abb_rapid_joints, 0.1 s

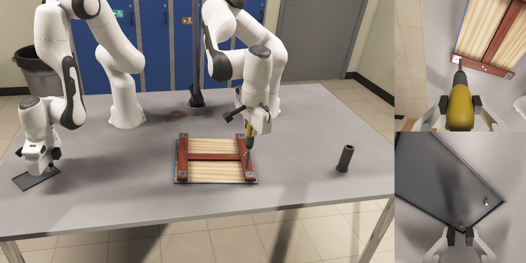R joints -43 23 4 144 -5 14 -115, 416 -646 794, 1 0 -100, -98 18 -1, 15. L joints 103 53 -88 118 56 72 -89, 555 102 997, -1 2 -100, -98 -18 0, 34. Camera 1417 -241 1576, -82 14 -55, 16 99 2
T_ROB_R: MoveAbsJ [-43.5,22.5,3.9,143.9,-5.3,13.8,-115.3], vmax, fine, tool0;
T_ROB_R: g_MoveTo 15.0;
T_ROB_L: MoveAbsJ [102.9,53.1,-87.6,118.2,56.1,71.7,-88.6], vmax, fine, tool0;
T_ROB_L: g_MoveTo 34.0;

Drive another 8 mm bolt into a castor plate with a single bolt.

T_ROB_R: MoveAbsJ [-42.7,23.9,3.1,143.7,-6.1,12.3,-114.7], vmax, fine, tool0;
T_ROB_R: g_MoveTo 11.0;
T_ROB_L: MoveAbsJ [102.8,53.9,-87.4,118.2,56.9,71.7,-88.9], vmax, fine, tool0;
T_ROB_L: g_MoveTo 0.3;
